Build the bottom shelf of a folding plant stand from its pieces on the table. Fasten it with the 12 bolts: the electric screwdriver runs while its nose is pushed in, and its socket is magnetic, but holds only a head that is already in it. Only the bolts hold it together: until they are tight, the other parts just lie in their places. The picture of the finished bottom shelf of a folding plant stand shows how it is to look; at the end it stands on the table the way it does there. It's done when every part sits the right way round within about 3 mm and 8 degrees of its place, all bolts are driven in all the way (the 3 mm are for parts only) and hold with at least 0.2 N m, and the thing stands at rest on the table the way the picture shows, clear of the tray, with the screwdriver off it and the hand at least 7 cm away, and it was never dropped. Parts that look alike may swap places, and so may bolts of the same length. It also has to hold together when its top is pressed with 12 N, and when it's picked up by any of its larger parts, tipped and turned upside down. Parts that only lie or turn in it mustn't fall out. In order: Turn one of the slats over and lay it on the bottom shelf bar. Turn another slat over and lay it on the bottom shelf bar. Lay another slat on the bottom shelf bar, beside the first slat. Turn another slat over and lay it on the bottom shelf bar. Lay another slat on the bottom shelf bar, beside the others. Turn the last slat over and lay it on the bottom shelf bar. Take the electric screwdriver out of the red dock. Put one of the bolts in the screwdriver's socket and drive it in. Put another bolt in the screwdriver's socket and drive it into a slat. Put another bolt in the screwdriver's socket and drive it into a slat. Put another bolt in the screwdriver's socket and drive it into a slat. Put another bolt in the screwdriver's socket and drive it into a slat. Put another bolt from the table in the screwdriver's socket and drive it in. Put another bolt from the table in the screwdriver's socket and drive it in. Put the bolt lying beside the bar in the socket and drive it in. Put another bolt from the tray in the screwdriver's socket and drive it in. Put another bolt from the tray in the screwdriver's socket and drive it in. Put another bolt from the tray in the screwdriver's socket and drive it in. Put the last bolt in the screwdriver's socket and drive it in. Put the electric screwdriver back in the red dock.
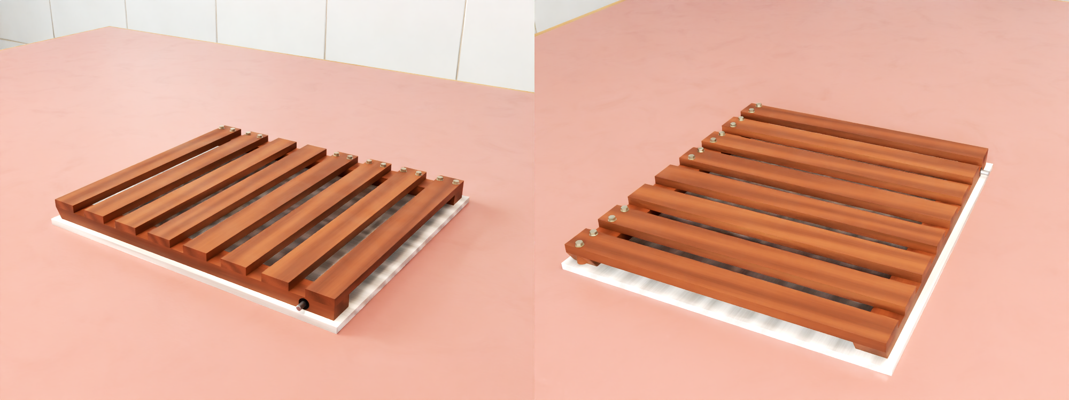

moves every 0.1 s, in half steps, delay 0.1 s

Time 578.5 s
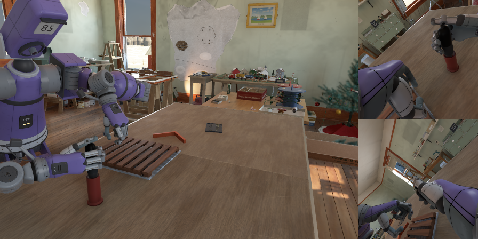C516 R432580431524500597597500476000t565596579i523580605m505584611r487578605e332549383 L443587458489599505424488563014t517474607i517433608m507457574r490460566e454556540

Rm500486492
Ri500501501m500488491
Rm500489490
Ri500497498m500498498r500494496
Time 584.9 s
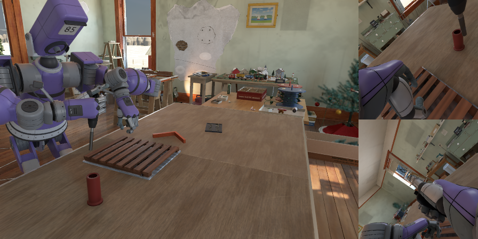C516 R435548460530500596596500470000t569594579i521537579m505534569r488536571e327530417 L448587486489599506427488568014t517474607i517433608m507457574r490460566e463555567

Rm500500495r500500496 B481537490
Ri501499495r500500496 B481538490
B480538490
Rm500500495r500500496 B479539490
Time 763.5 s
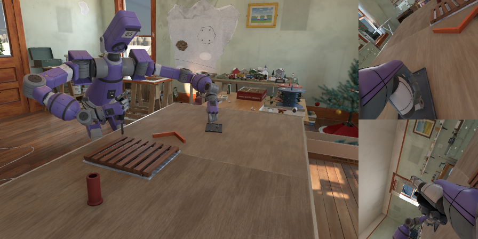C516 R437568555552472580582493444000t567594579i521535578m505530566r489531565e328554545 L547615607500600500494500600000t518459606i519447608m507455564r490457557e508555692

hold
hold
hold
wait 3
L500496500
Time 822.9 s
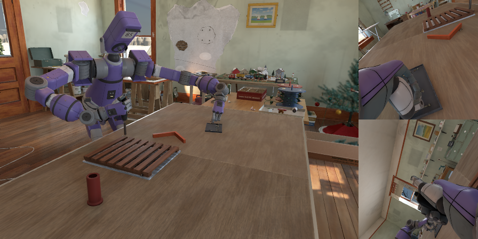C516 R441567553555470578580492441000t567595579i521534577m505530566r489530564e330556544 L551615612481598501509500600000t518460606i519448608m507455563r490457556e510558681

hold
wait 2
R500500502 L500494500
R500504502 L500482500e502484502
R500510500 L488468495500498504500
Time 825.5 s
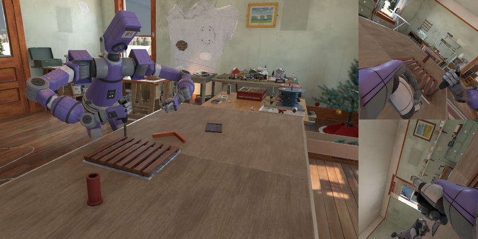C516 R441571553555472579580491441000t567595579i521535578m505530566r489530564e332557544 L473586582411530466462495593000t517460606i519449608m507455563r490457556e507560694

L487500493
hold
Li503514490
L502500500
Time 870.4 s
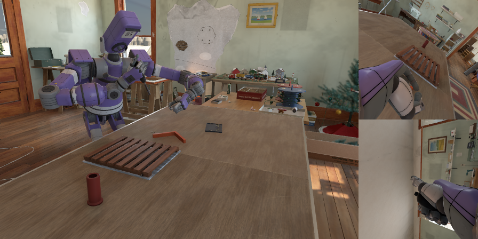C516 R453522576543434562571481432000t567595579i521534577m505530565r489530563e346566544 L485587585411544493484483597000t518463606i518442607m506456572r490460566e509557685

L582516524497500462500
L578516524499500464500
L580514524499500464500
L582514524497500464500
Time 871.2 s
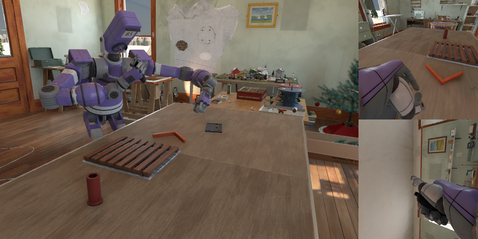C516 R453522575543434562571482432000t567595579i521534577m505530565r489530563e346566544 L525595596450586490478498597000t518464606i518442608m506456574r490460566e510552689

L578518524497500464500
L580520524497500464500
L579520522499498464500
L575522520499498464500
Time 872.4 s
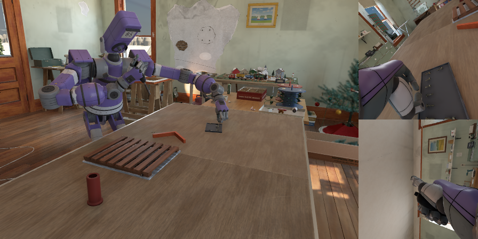C516 R453522575543434562571481432000t567595579i521534577m505530565r489530563e346566543 L561613605503599487480514597000t518464606i518442608m506456574r490460566e509556689

hold
hold
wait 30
L494506500500502500500
L486516499
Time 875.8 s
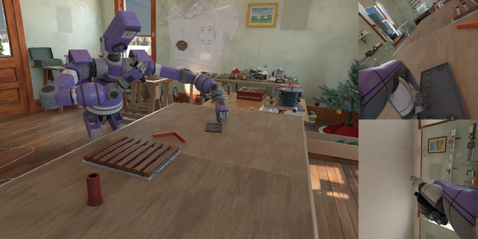C516 R453522575543434562571481432000t567595579i521534577m505530565r489530563e346566543 L561614605503599487480514597000t518464606i518442608m506456574r490460566e509556689

L482522497
L482524497500502502500
L486520497
L492516499
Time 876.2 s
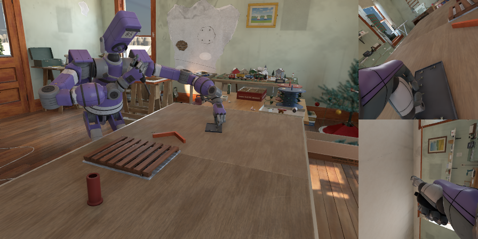C516 R453522576543434562571481432000t567595579i521534577m505530565r489530563e346566543 L558618605503599487481514597000t518464606i518442608m506456574r490460566e508557690

L498512500
L500508500
L500506500
hold
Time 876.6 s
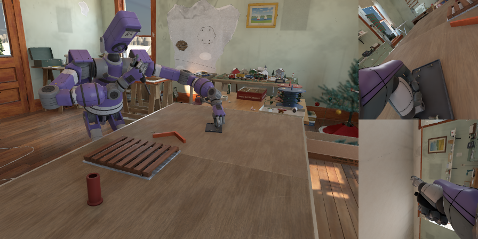C516 R453522575543434562571481432000t567595579i521534577m505530565r489530563e346566543 L557621605502599486481514597000t518464606i518442608m506456574r490460566e508558690

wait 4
Lt499501501
hold
hold
L502500500
Lt500497501i500505501
hold
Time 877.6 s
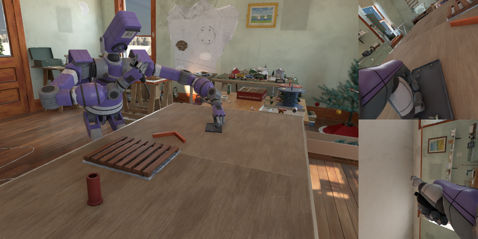C516 R453522575543434562571481432000t567595579i521534577m505530565r489530563e346566543 L557621605502599487481514597000t517464606i518442608m506456574r490460566e508558690

Lt500497500
Lt500497500i500504499
Lt500496500
hold
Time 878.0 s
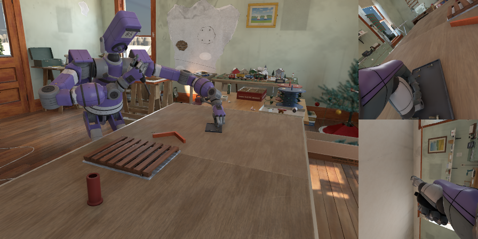C516 R453522575543434562571481432000t567595579i521534577m505530565r489530563e346566543 L557621605502599487481514597000t517460606i519447609m506456574r490460566e508558690

Lt501499499i501503498
Lt501498497i501505496m500500497r500500497
Lt501497497i501507496
Lt500495496i501507496m500500497
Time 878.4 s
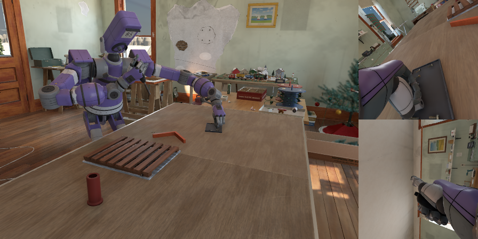C516 R453522575543434562571481432000t567595579i521534577m505530565r489530563e346566543 L557621605502599487481514597000t518460606i519447608m506456572r490460565e508558690

Li501506497m500500497r500500497
Lm500500497
Lt501494497m500500497r500500497
Lm500500497r500499497
L500498500m500500497
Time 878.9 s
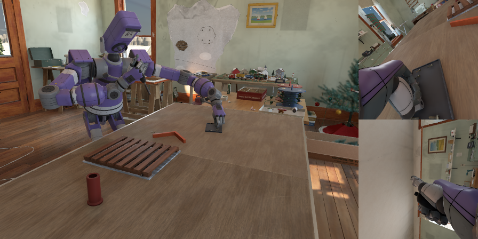C516 R453522575543434562571481432000t567595579i521534577m505530565r489530563e346566543 L557621605502599487481514597000t517460606i519448608m506456569r490460561e508558690

L498494500m500500497r500499497
L498488500m500500497
L500482500m500499498r500499498
L500478500m500499498
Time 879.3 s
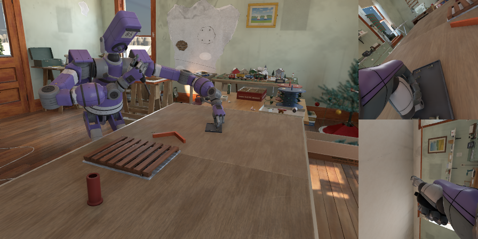C516 R453522575543434562571481432000t567595579i521534577m505530565r489530563e346566543 L557620605502599487481514597000t518460606i519448608m506456565r490459558e508557690

L500478500r500499499
L500484500r500499499
L500492500
hold
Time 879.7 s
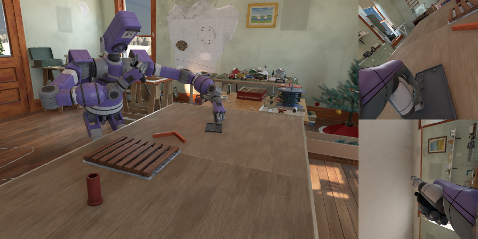C516 R453522576543434562571481432000t567595579i521534577m505530565r489530563e346566543 L557615605502599487481514597000t518460606i519448608m506455563r490457556e508556691

hold
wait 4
Lt501492496i502507496r500500501
Lt502487492i503512492m500500501
Lt502484490i503515490
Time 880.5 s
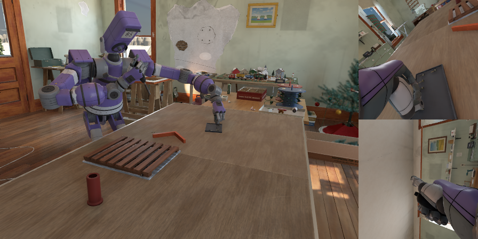C516 R453522575543434562571481432000t567595579i521534577m505530565r489530563e346566543 L557615605502599486481514597000t518460606i519448608m506455563r490457556e508556691

hold
Li503515489
Lm500500499r500500499
Lt503484489
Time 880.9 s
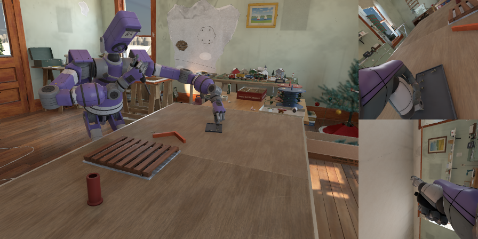C516 R453522575543434562571481432000t567595579i521534577m505530565r489530563e346566543 L557615605502599487481514597000t517460606i519448608m507455563r490457556e508556691

hold
hold
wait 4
L500490500
L498476498
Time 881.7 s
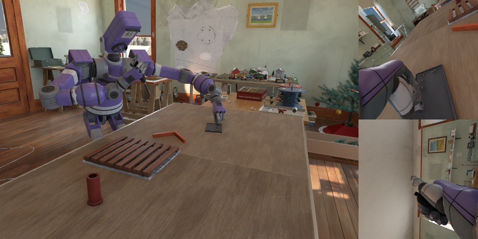C516 R453522575543434562571481432000t567595579i521534577m505530565r489530563e346566543 L557615605502599487481514597000t517460606i519448608m507455563r490457556e508556691

L488466493499504492500
L475462488499510482500
L465470483498514476500
L460482479498518472500
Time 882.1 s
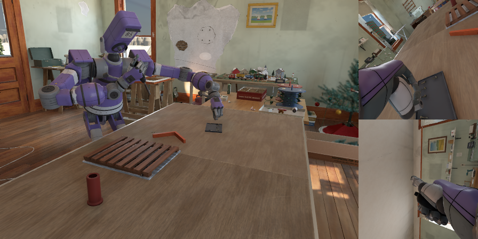C516 R453522575543434562571481432000t567595579i521534577m505530565r489530563e346566543 L555609603508599486486515598000t517460606i519448608m507455563r490457556e508553694

L458488477498518470500
L458488479496518470500
L456490479496518470500
L456492479496520470500t504484489
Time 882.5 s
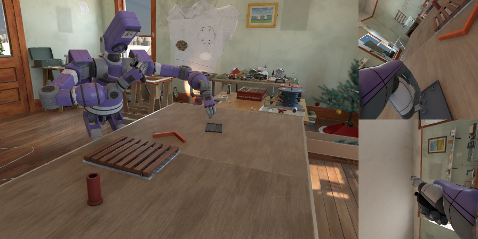C516 R453522575543434562571481432000t567595579i521534577m505530565r489530563e346566543 L546605598530594481504518598000t517460606i519448608m507455563r490457556e507551698

L458492479496520470500e500492506
Re500494498 L459490481496518470500
L459490481498518470500
L460492479498518470500
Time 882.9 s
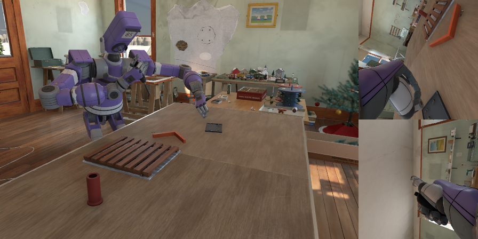C516 R453522576543434562571481432000t567595579i521534577m505530565r489530563e346566543 L537602593547584474522518596000t517460606i519448608m507455563r490457556e507550699

L460492477496518470500
L462492479496518470500
L460492479498518468500
L460492479498518468500
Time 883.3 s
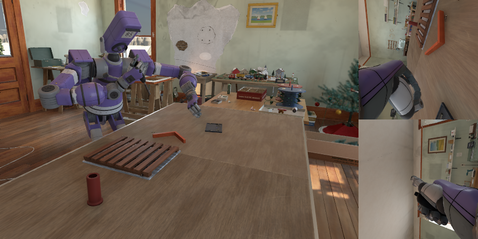C516 R453522575543434562571481432000t567595579i521534577m505530565r489530563e346565543 L529600588561571465538512592000t517460606i519448608m507455563r490457556e507551699

L460492479496518468500
L458494479496518470500
L458494479496518470500
L459492481496518470500
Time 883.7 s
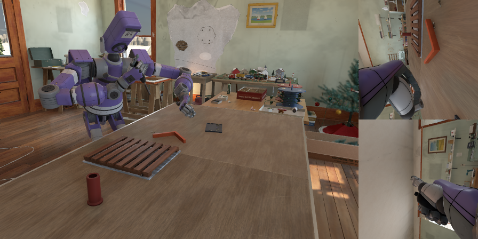C516 R453522576543434562571481432000t567595579i521534577m505530565r489530563e346565543 L521598584570557456551504586000t517460606i519448608m507455563r490457556e507555697

L459494481498518470500
L463496481498518470500
L461494481496518468500
L462492479496518468500
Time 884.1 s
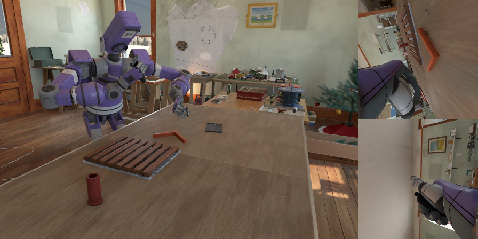C516 R453522575543434562571481432000t567595579i521534577m505530565r489530563e346565543 L512596578574537444563492578000t517460606i519448608m507455563r490457556e507559695

L462492479498518470500
L463492479498518470500
L471494484498516474500
L477498490497512482500
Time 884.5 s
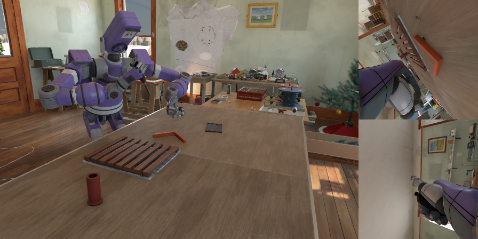C516 R453522575543434562571481432000t567595579i521534577m505530565r489530563e346565543 L504594574573519434569478569000t517460606i519448608m507455563r490457556e507563692

L486498495499506490500
hold
hold
hold
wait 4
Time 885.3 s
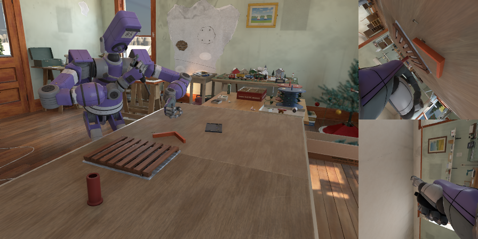C516 R453522575543434562571481432000t567595579i521534577m505530565r489530563e346565543 L502593573571514431570474567000t517460606i519448608m507455563r490457556e506564690

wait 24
Lt504483489
hold
hold
hold
hold
hold
hold
hold
R502498500
R514500501498498500500
R530502502498496502500
R556504504494490504500
R578506506492486503500e573486494
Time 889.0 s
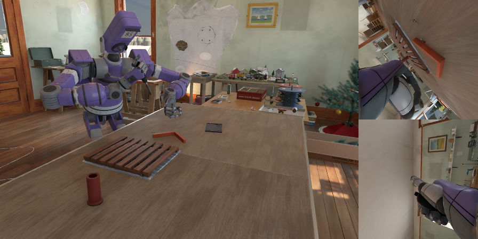C516 R455522576542435563571481432000t567595579i521534577m505530565r489530563e349566543 L502593573571514431570474567000t517460606i519448608m507455563r490457556e506564690

R594506505490486503500 Li503515490
R602506506490484505500
R604506506489484507500e598458506
R604506506489484507500
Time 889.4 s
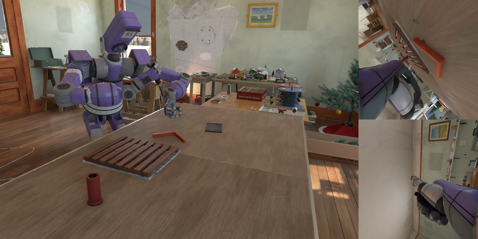C516 R474524577536440572579479443000t567595579i521534577m505530565r489530563e368562542 L502593573571514431570474567000t517460607i519448609m507455563r490457556e506564690

R604508506488484505500
R598512506490486505500
R584516508492488505500
R571522510494490506500
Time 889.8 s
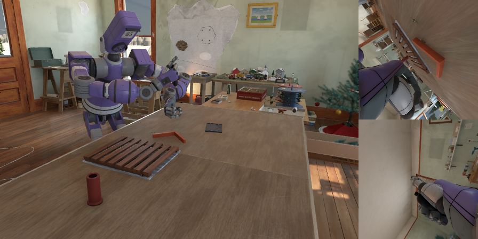C516 R496527579528447580586477455000t567595579i521534577m505530565r489530563e389552547 L502593573571514431570474567000t517460607i519448609m507455563r490457556e506564690

R547532510496494504500 L500500500
R525540508
R514538505
R510530503
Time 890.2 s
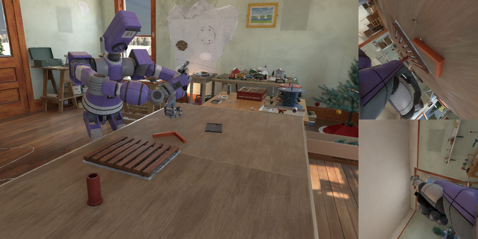C516 R507533581525451583589478461000t567595579i521534577m505530565r489530563e402552555 L502593573571514431570474567000t517460607i519448609m507455563r490457556e506564690

R504516502
hold
R500500500
R500498500498500500500
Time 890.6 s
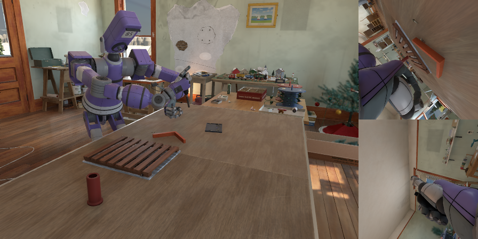C516 R508538582525450583589478460000t567595579i521534577m505530565r489530563e403555557 L502593572571514431570474567000t517460607i519448609m507455563r490457556e506564690

hold
hold
R500500500
hold
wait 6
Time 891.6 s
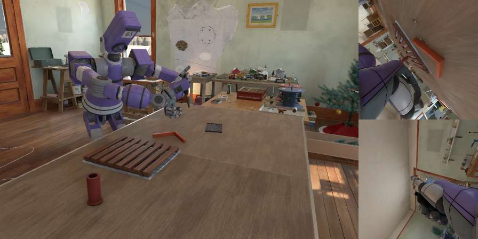C516 R508538582525451583589478460000t567595579i521534577m505530565r489530563e404555557 L502593572571514431570474567000t517460607i519448609m507455563r490457556e506564690

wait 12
Lt505483488
hold
hold
Lt504483488i503514490
hold
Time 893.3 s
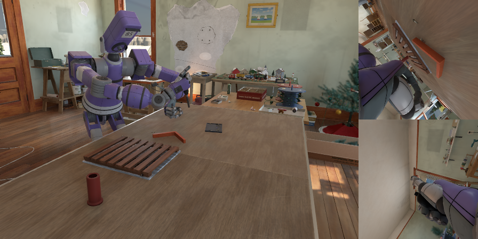C516 R508538582525451583589478460000t567595579i521534577m505530565r489530563e404555557 L502593573571514431570474567000t518460607i519448609m507455563r490457556e506564690

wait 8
Lt502483488
hold
hold
hold
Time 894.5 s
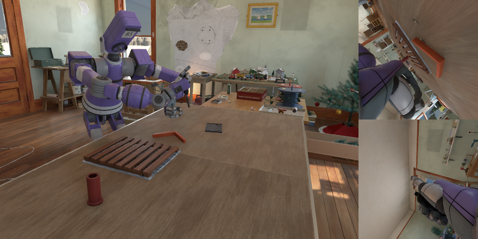C516 R508538582525451583589478460000t567595579i521534577m505530565r489530563e404555557 L502593573571514431570474567000t519460607i519448608m507455562r490457556e506564690

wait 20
Lt501483487
hold
hold
hold
hold
hold
hold
hold
hold
hold
hold
hold
hold
hold
hold
hold
hold
L502500500
L512498503
L526496504
L542492507
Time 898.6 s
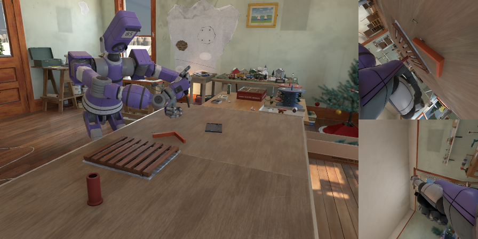C516 R508538581525451583589478460000t567595579i521534577m505530565r489530563e404555557 L503593573571514431570474567000t519460607i519448608m507455562r490457556e506563691

L551488510
L549486512
L541486511
L524482506500500502500
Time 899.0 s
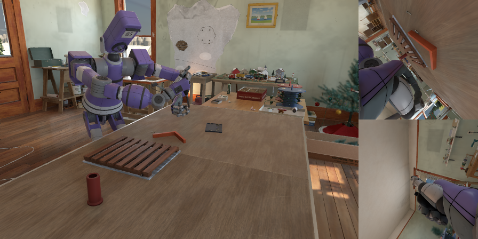C516 R508538582525451583589478460000t567595579i521534577m505530565r489530563e404555557 L512591575571514431570474567000t519460607i519448608m507455562r490457556e507559694

L508480501500502502500
L500484498502506500500t501483487
L498490498502510500500
L498492500502512502500
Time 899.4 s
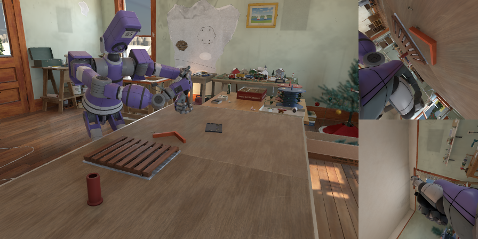C516 R508538581525451583589478460000t567595579i521534577m505530565r489530563e404555557 L515587575570515430571474565000t519460607i519448608m507455562r490457556e507555696

L500492500502510502500
L500492500
L498496500500498500500
L498496500
